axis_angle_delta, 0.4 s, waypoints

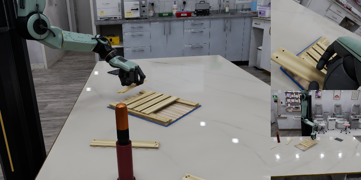R 397 143 52, 17 -2 -98, 85 -50 16, 17, tips 23 31 128, 23 81 130, 8 54 76, -13 52 68. Base. Camera 398 -1089 445, 0 95 -32, 100 -2 -5

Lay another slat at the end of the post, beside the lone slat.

position: -0.4 -2.8 -1.1; rotation: -0.02 -0.02 -1.00 12.7; gripper: 0.2; thumb: 0.0 0.5 -0.2; index: 0.1 -0.6 -0.3; middle: 0.0 0.0 0.0; ring: 0.0 0.0 0.0
